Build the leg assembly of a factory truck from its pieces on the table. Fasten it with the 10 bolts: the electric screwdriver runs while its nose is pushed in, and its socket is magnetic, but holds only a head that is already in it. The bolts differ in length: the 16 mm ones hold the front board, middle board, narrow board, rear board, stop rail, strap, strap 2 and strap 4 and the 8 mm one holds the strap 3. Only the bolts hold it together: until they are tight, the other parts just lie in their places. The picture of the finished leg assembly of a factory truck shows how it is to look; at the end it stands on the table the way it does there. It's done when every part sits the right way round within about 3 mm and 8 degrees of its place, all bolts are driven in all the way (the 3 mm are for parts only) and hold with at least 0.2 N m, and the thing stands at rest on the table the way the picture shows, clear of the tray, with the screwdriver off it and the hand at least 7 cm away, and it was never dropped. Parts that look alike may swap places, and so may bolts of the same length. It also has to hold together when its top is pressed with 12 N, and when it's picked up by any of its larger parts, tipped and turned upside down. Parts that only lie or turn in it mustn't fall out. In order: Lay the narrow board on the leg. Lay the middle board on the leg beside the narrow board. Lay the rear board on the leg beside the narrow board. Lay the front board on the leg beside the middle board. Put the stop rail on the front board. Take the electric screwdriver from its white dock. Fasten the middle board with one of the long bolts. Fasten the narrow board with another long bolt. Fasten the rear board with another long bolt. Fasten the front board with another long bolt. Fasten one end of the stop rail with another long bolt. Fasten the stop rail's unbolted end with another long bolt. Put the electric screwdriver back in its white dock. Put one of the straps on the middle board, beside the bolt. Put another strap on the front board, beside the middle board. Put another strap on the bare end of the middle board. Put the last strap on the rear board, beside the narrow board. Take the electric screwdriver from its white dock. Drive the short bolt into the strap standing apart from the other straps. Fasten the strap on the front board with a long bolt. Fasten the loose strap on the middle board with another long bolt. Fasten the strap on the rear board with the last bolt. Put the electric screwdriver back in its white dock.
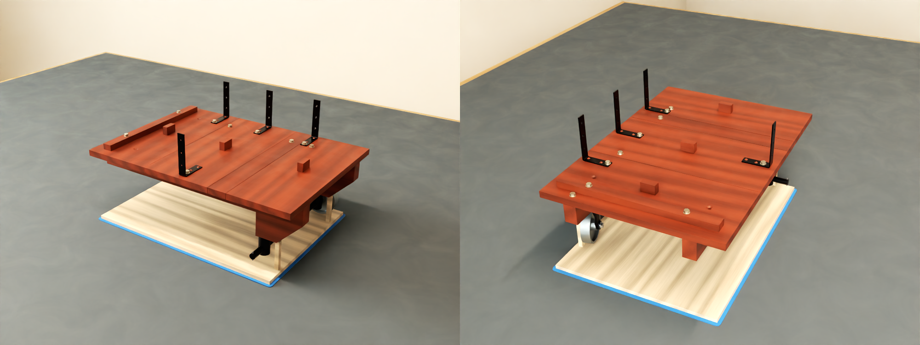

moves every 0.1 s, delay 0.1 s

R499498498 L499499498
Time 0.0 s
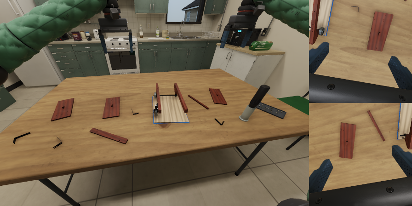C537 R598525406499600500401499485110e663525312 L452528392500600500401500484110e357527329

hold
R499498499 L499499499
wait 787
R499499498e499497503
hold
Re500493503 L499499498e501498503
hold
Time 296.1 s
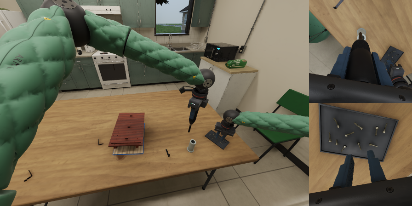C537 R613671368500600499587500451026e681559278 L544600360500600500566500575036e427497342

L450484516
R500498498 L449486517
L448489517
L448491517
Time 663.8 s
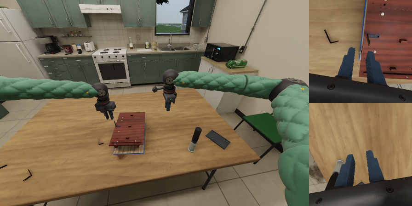C537 R517613385499600500485500599022e637557345 L415628380505600496598494483022e324533296

Re494504504 L450497478498521492500
L451501478499521491503
L452504478499521491500
L453504478499521491500
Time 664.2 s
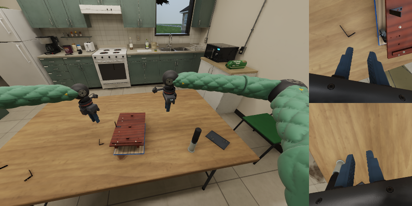C537 R517614385499600500485500599022e637558345 L395629371516598491587482454028e313540277

L453504478500521491500e485514468
L453505478500521491505
L453506478501521491500
L454508479502521490500
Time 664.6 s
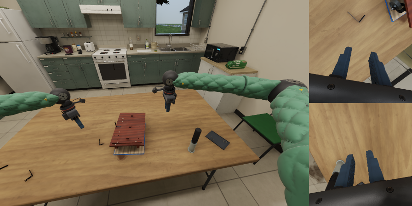C537 R517615385499600500485500599022e637559345 L375633363525596484566471431033e306547260

L454508479502520490500
L453508479502520489504
L454508478503520489500e496508483
Re495506504 L454507478503520489500
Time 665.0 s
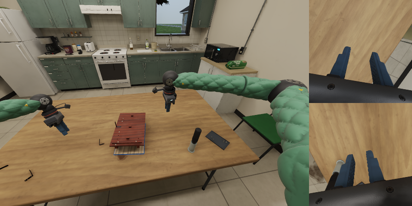C537 R517615386499600500485500599022e638559346 L355637354534592478538465414037e302552247

L454508478504519489500e498507488
R501499499 L455510478504519488505
R501497500500500500500 L454508479505519488500
L454513476505519488500
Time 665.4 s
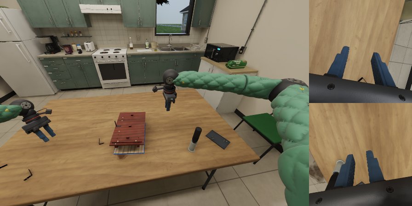C537 R517613386499600500485499599022e638558346 L335640346542586473507467406042e301554239

L454512477506518488500
L455513477506518487503
L457514478506518487500e501505508
L458517476507518486500
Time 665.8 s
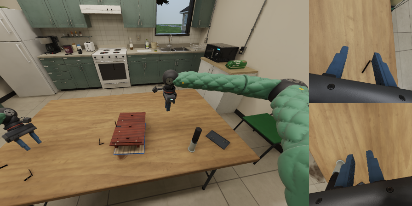C537 R518614386500600500485500599022e638558346 L316646337550580467477476406045e301557236

L460520476508517486500
L468525477507516487500
L478530480507514488500
L491529485506511491500
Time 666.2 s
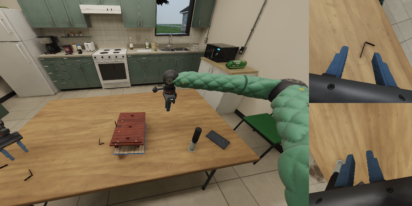C537 R518614386500600500485500599022e638558346 L300656328558573463452493413045e301561238

L500522490503506495500
L504512495
L504504497
hold
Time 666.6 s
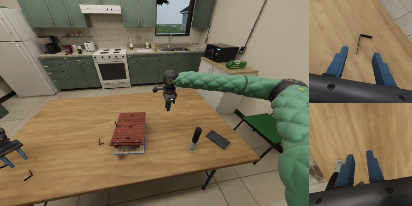C537 R518614386500600500485500599022e638558346 L299665324560570461445500416045e301563240

L501498499
hold
hold
hold
hold
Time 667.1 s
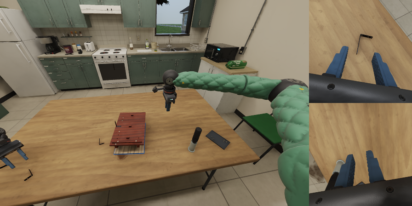C537 R518614386500600500485500599022e638558346 L299665324559570461445500416045e301563240

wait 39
L502500498501500500493e502500511
Re494504504 L505504496
L509510494500500500482e501503510
L514518491
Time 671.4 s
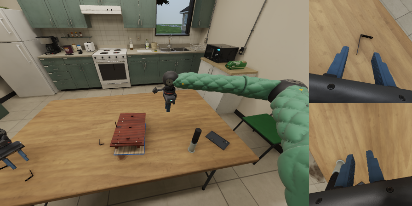C537 R518614386500600500485500599022e638560346 L300667323560570461445500416028e301564240

L516517492500500500494
L515519490
L512516492501500500496
L509513494
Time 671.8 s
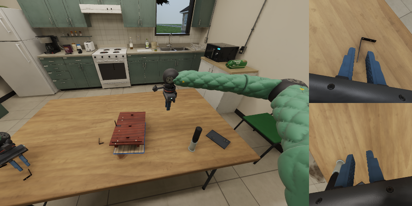C537 R518612386500600500485500599022e638558346 L306673320560570461445500416017e301563239

L506509496
hold
hold
L501498499500500500483
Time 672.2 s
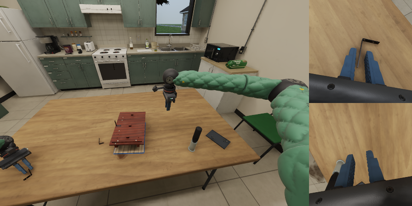C537 R518612386500600500485500599022e638558346 L308677319560570461445501416017e301564239

L501498499
hold
hold
hold
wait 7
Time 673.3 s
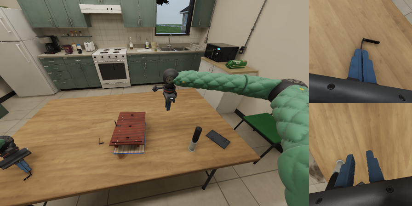C537 R518612386500600500485500599022e638558346 L308677319560570461445501416000e301564240

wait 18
L501496499
L501490499
L502483500499500501500
L504476501496497503500
L509469502493494506500
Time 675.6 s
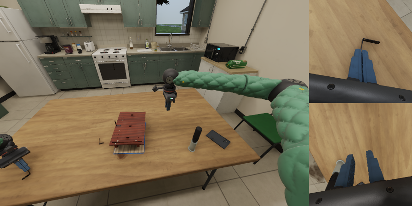C537 R518612386500600500485500599022e638558346 L309671319559570461446498416000e301563237

L518465506488491510500
L529463511485488514500
L538466514484486516500
L542470515484486516500e502490518
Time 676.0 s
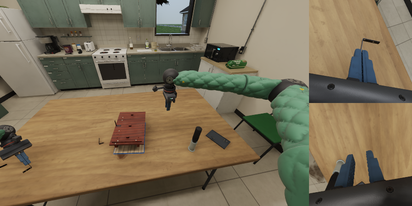C537 R518612386500600500485500599022e638558346 L319658324552573456464473411000e300559235

L544474516484486516500
L546477517485486516500
L547479518485485517500e505492533
Re495504504 L545479518486485517500
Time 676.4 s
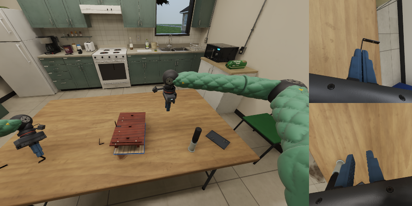C537 R517614386500600500485500599022e638559346 L338650331544574450491448415000e301557243

L546479518487485518500e508489539
Re495506504 L548481517487485519500
L549479519488485519500e512483546
L548485517488485519500
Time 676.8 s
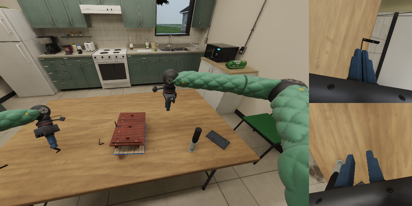C537 R517613386500600500485500599022e637558346 L357641338535575445524435428000e304551256

L548480520489485519500e517482551
L547485518490485519500
L547484518490485520500
L549484519490485521500e526483555
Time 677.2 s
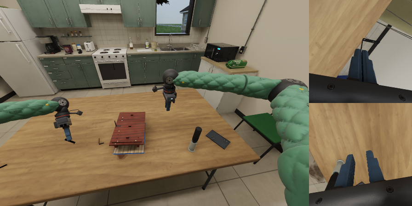C537 R517613386500600500485500599022e637558345 L376635346527575440556437446000e310545273

L550486519491485521500
L549487519492485521500e533482555
L548489518493486520500
L548489519494486521500
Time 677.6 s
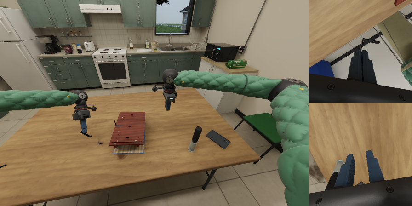C537 R517612385500600500485500599022e637557345 L397629354517574435583454468000e323535293

L548491519494486521500e543485554
L549495519494485522500
L547502518495485522500
L544511517496486521500e545508548
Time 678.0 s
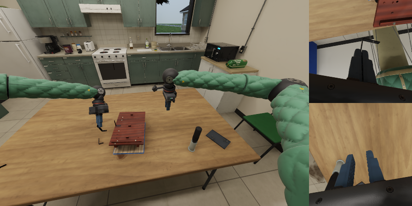C537 R517612385500600500485500599022e637557345 L417628362507573432598481490000e340529313

L530521512497489517500e533521536
L515527505498492513500
L505525500
R498497498 L500515499
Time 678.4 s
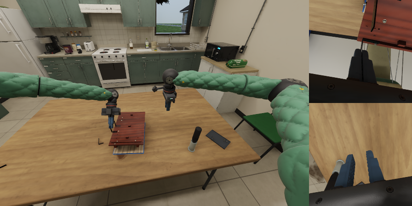C537 R517612385499600500485500599022e636557345 L425638365502571430600500502000e349535323

L499506499501500500500
L499501499
hold
hold
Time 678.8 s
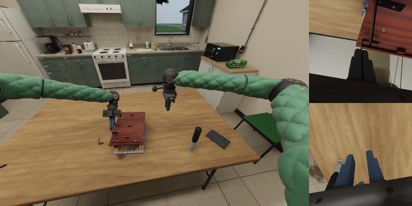C537 R517612385499600500485500599022e637557345 L425640366502571430600500503000e349536323

hold
hold
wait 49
L499501499499500500500
L499503499498500500500
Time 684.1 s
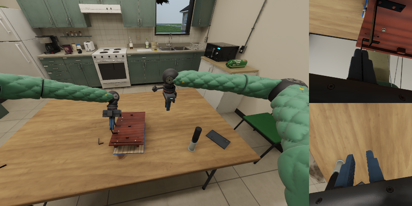C537 R517612385499600500485500599022e637557345 L425640366502571430600500502000e349537323

L499504499
L500503499
L500502499
L499501499
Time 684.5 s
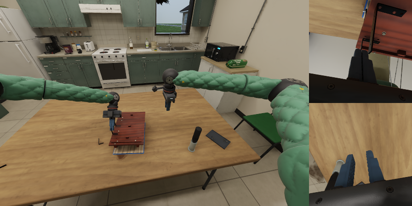C537 R517612385499600500485500599022e637557345 L425642366502570429600500502000e350538324

L499501499
L499501500
L499500499
L499499498
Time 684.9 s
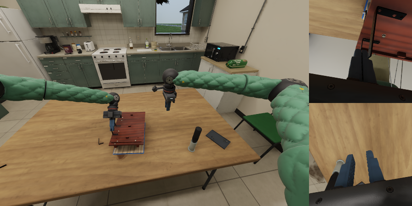C537 R517612385499600500485500599022e637557345 L425643366502570429600500502000e350539324

L500499498
L501499498
L501499499
L500499500
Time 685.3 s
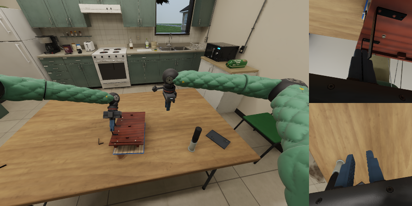C537 R517612385499600500485500599022e637557345 L425643366502570429600500502000e350539324

L499500500
L499500499
hold
hold
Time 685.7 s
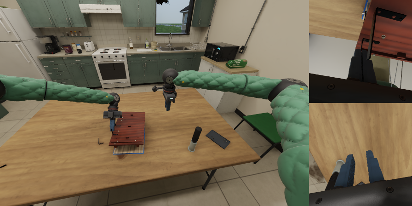C537 R517612385499600500485500599022e636557345 L425644366502570429600500502000e350539324

hold
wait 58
L499499499500500500514
L499499499500500500513
hold
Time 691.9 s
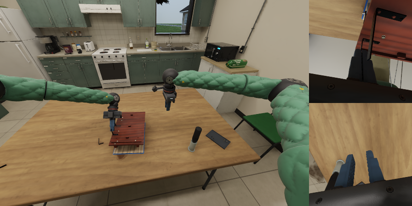C537 R517612385499600500485500599022e636557345 L425644366502570429600500503008e350539324

hold
L500498499
L500493501
L499487504
